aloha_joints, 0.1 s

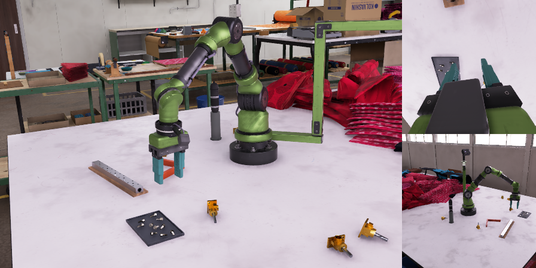R joints 5 34 -9 89 -18 68 88, 454 -111 96, -3 -8 -100, -88 48 -1, 56. Camera 1450 399 540, -89 -36 -29, -37 93 -4
[0.092, 0.591, -0.153, 1.562, -0.318, 1.186, 1.528, 0.59]

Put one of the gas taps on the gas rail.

[0.027, 0.559, -0.108, 1.588, -0.299, 1.180, 1.596, 0.42]
